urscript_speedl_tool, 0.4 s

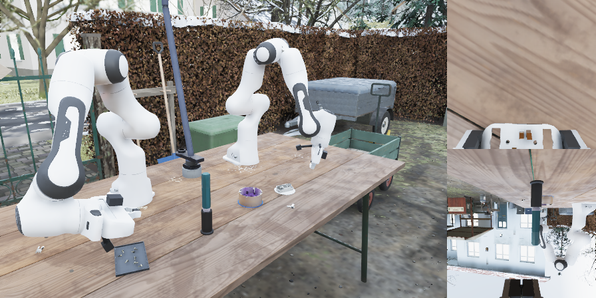R -255 446 817, 81 23 54, -55 1 83, 2. L 463 575 1569, -20 98 5, 24 0 97, 72. Camera 1387, 0 30 95, 100 0 0

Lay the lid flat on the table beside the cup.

speedl(in_tool([0.000, 0.000, 0.000, 0.00, 0.00, 0.00]), a=5) # right
rq_move(255) # right
speedl(in_tool([0.127, -0.190, 0.033, 0.06, 0.28, -0.23]), a=5) # left
rq_move(56) # left
